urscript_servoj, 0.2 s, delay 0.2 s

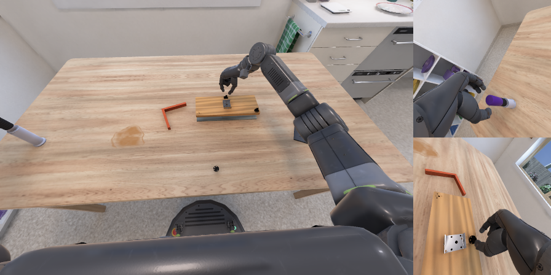R joints 71 22 -49 56 74 -69 -34, 658 -135 97, 1 1 -100, 58 82 1, 9, tips 15 30 124, 15 65 126, 7 43 73, -10 40 66, -21 39 59. L joints 95 68 -57 49 46 -88 32, 472 728 273, -9 -4 -100, -48 -88 8, 45, tips 14 -17 124, 24 -76 126, 6 -77 126, -10 -40 66, -21 -40 59. Torso joints 240. Base. Head -3 53. Camera 110 -2 553, 53 -4 -85, -6 -100 1
servoj([1.2473, 0.3828, -0.8568, 0.9785, 1.2898, -1.2109, -0.5948]) # right
rq_move(230) # right
set_thumb([0.015, 0.030, 0.124]) # right
set_index([0.015, 0.065, 0.126]) # right
set_middle([0.007, 0.043, 0.073]) # right
set_ring([-0.010, 0.040, 0.066]) # right
set_little([-0.021, 0.039, 0.059]) # right
servoj([1.6499, 1.1845, -1.0008, 0.8537, 0.8057, -1.5363, 0.5639]) # left
rq_move(136) # left
set_thumb([0.014, -0.017, 0.124]) # left
set_index([0.024, -0.076, 0.126]) # left
set_middle([0.006, -0.077, 0.126]) # left
set_ring([-0.010, -0.040, 0.066]) # left
set_little([-0.021, -0.040, 0.059]) # left
set_torso([0.240])
set_base([0.000, 0.000, 0.0000])
set_head([-0.0590, 0.9224])

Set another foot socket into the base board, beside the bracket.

servoj([1.2696, 0.3836, -0.8510, 0.9811, 1.2927, -1.2356, -0.5851]) # right
set_thumb([0.015, 0.029, 0.124]) # right
set_index([0.015, 0.064, 0.126]) # right
set_middle([0.006, 0.043, 0.074]) # right
set_ring([-0.010, 0.040, 0.065]) # right
rq_move(137) # left
set_thumb([0.015, -0.017, 0.124]) # left
set_base([0.000, 0.000, -0.0001])
